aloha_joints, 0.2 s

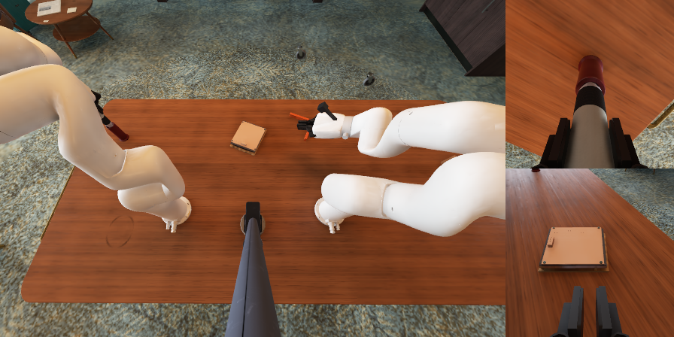R joints -7 -25 -6 167 80 63 -138, 377 -210 182, 36 84 -41, 92 -39 0, 10. L joints -16 11 -28 110 6 62 -15, 438 674 202, 0 -1 -100, -53 84 -1, 31. Camera -100 0 786, 42 0 -91, 0 -100 0
[-0.282, 0.185, -0.490, 1.913, 0.107, 1.077, -0.254, 0.34, -0.129, -0.437, -0.106, 2.913, 1.402, 1.105, -2.402, 0.11]

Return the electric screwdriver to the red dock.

[-0.284, 0.193, -0.488, 1.925, 0.113, 1.058, -0.258, 0.00, -0.128, -0.439, -0.104, 2.912, 1.401, 1.103, -2.399, 0.11]
